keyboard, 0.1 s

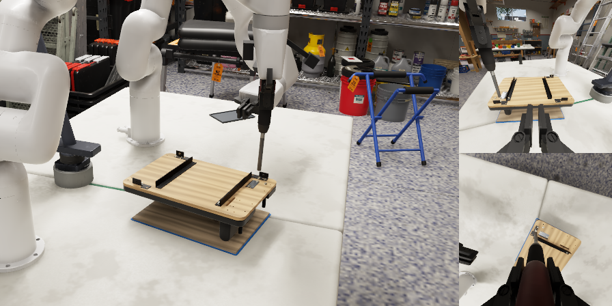R 97 309 1019, 2 100 1, 0 1 -100, 33. L 64 408 1206, -49 18 -85, -87 0 50, 8. Camera 610, 2 40 91, 100 -5 0

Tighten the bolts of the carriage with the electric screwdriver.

R> x33
